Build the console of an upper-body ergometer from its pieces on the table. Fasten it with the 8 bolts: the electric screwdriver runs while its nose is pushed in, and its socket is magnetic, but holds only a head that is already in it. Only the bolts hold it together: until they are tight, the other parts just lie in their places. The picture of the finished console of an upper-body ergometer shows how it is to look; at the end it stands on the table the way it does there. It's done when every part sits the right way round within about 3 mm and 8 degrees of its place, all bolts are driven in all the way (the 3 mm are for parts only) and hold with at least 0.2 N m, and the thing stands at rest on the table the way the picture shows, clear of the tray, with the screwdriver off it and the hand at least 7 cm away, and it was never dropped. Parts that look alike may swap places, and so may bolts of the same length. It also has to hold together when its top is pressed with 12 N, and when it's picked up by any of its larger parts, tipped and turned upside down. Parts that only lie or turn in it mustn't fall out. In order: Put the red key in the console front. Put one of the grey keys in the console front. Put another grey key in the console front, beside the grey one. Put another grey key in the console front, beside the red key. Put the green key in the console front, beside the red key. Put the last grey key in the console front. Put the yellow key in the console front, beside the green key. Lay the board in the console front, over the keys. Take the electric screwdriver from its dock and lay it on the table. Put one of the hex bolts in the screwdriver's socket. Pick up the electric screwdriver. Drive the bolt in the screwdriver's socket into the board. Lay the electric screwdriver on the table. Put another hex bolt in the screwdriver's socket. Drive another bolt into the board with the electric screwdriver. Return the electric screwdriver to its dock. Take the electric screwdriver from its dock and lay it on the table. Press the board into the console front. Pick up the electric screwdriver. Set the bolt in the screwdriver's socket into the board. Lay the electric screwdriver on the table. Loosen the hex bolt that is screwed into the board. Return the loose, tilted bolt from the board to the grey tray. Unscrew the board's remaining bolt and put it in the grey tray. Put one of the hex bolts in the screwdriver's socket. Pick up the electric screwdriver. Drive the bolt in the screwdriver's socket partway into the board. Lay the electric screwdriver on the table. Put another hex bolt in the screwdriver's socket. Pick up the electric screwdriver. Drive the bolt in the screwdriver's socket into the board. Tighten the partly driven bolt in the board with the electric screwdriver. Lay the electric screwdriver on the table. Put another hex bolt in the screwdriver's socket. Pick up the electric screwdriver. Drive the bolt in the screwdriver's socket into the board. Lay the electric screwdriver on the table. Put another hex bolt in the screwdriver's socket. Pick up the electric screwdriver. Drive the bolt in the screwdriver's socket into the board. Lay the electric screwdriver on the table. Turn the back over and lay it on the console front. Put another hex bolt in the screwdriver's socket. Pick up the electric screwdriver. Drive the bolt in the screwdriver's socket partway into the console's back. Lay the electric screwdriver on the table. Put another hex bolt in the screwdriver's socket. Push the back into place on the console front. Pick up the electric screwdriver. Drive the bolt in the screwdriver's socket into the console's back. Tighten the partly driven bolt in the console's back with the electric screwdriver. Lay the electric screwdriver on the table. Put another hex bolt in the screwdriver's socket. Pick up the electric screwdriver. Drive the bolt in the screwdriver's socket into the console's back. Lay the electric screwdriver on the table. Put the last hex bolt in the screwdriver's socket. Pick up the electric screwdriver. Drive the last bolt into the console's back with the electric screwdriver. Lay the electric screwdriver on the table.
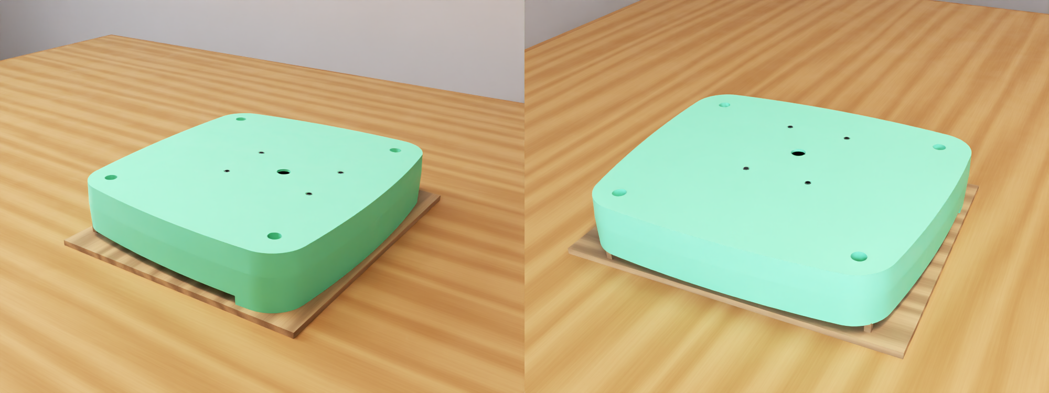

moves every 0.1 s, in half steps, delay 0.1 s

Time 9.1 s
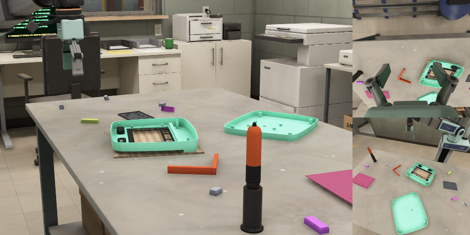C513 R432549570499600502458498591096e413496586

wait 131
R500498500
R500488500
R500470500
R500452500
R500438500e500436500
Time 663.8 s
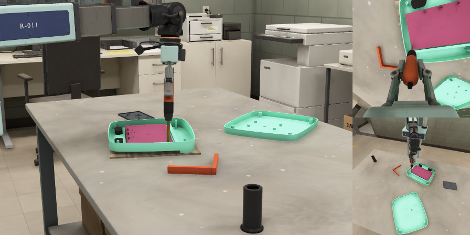C513 R491572629495599490500510600030e476514622

R502520516492500501500
R498520518492500497500
R497520519492500497500
R499520520492500497500
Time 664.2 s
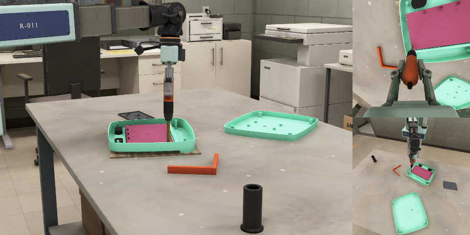C513 R491572629496599490500510599030e475515623

R501520519493500498500
R507522517494500502500
R510520515496500506500
R514520514497500508500
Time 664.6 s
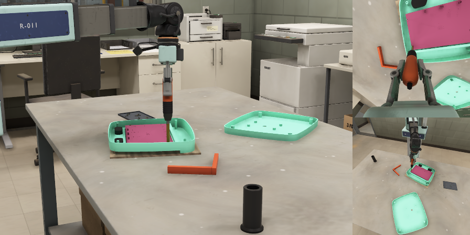C513 R490573629497599488501512599030e474515624

R516520513497500510500
R514522514
hold
R507520517
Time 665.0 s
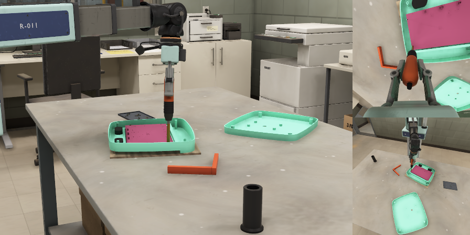C513 R491573629494599488500512599030e477515624

R504520520494500500500
R500520522493500498500
R498520522492500497500
R501522523
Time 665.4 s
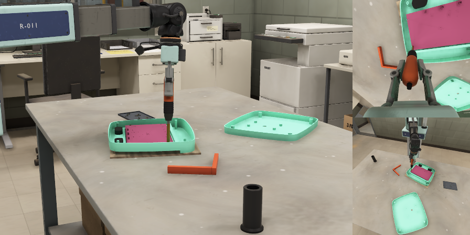C513 R491573629495599487501513599031e476515624

hold
R508520520494500502500
R512520519498500505500
R515520518498500507500
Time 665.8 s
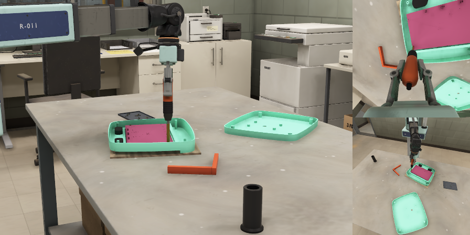C513 R491573629497599486501514599031e475515625

R517520517499500509500
R515522518499500509500
hold
R509520522495500504500
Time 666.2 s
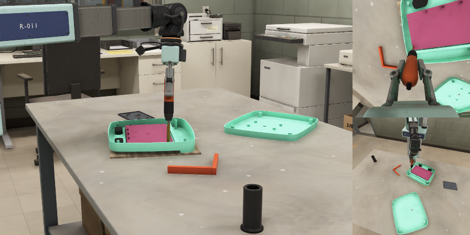C513 R492573629494599486500514599031e477515625

R505520524494500500500
R501520525493500498500
R499522526492500497500
R499522526
